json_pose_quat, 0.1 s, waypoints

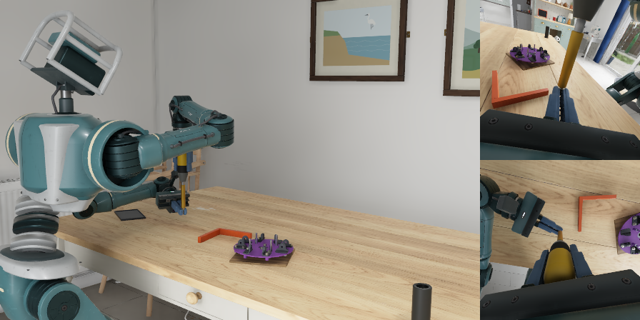R 461 19 242, 1 1 -100, 41 -91 0, 36. L 463 29 91, -33 -91 -23, -94 34 0, 4. Base. Camera -783 -1405 543, 72 68 -14, 68 -73 0
{"right": {"position": [0.461, 0.019, 0.242], "rotation": [0.003, -0.978, -0.208, -0.005], "gripper": 0.036}, "left": {"position": [0.463, 0.029, 0.091], "rotation": [0.508, 0.449, -0.643, 0.355], "gripper": 0.004}, "base": [0.000, 0.000, 0.000]}

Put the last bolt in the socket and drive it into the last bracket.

{"right": {"position": [0.461, 0.020, 0.240], "rotation": [0.002, -0.978, -0.207, -0.006], "gripper": 0.000}, "left": {"position": [0.463, 0.029, 0.093], "rotation": [0.511, 0.448, -0.642, 0.357], "gripper": 0.000}, "base": [0.000, 0.001, 0.000]}
